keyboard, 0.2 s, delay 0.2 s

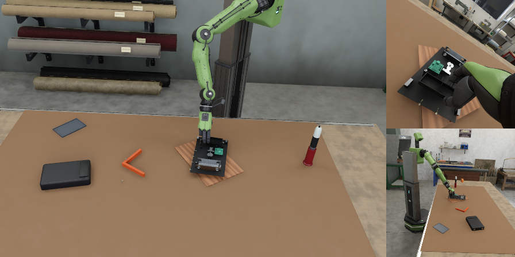R 121 1130 1426, 5 100 4, -15 5 -99, 28, tips 16 26 124, 24 69 125, 7 69 125, -10 43 56. Base. Camera 1953, 3 60 80, 100 -4 0

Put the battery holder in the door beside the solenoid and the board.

> s3 x15
